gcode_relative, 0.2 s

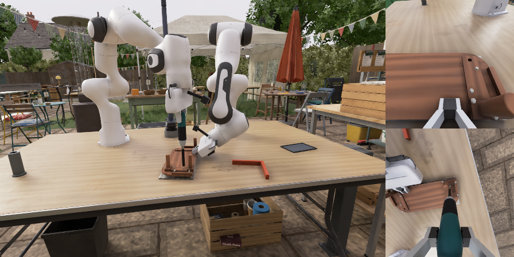R 571 21 234, 0 1 -100, 92 -40 0, 31. L 395 94 34, -21 -83 -52, -97 24 -1, 0. Camera 1301 -38 380, -96 13 -25, 14 99 -3

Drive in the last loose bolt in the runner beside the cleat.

T1 G91 G1 X-0.4 Y-0.3 Z-3.0 A0.0 B0.0 C0.0 S21.6
T2 G91 G1 X0.0 Y0.0 Z0.0 A0.0 B0.0 C0.0 S0.1
